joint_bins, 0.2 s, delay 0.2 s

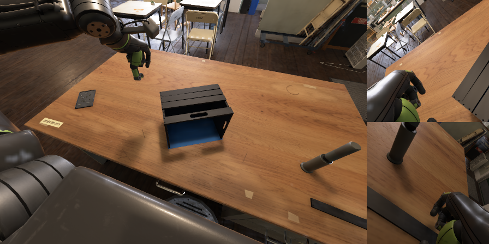R joints 57 107 -99 103 93 -11 -5, 299 -557 39, -1 0 -100, 100 -5 -1, 29, tips 16 16 107, 16 77 107, 6 44 74, -10 40 66, -21 39 59. L joints 140 68 -122 125 80 -77 65, 431 292 318, -1 0 -100, -99 -17 0, 29, tips 16 -17 107, 16 -77 107, 6 -44 74, -10 -41 66, -21 -39 60. Torso joints 396. Base. Camera 89 24 596, 56 21 -80, 35 -94 0

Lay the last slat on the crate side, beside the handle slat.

145 121 107 125 89 128 165 78 128 128 128 128 128 128 128 128 128 128 128 128 128 128 128 128 128 128 128 128 128 128 76 128 128 128 128 128 128 128 128 128 128 128 128 128 128 128 128 128 128 128
